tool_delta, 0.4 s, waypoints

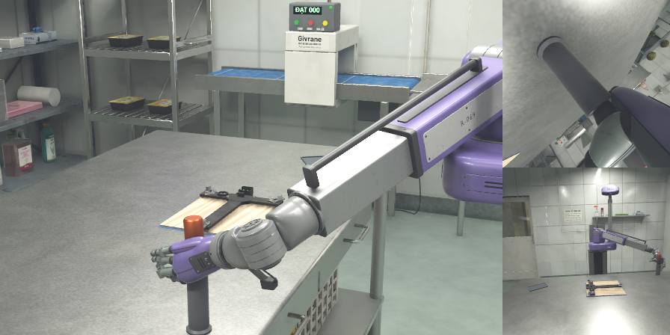R -120 530 1209, -22 15 96, -86 43 -26, 93, tips 14 -15 121, 21 102 119, 4 103 123, -13 105 120, -29 100 99. Base. Camera 652, 0 28 96, 100 1 0

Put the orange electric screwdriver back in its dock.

R503499491500499499492t501520504i500494502m500498501r500497500l500499500 B500500500
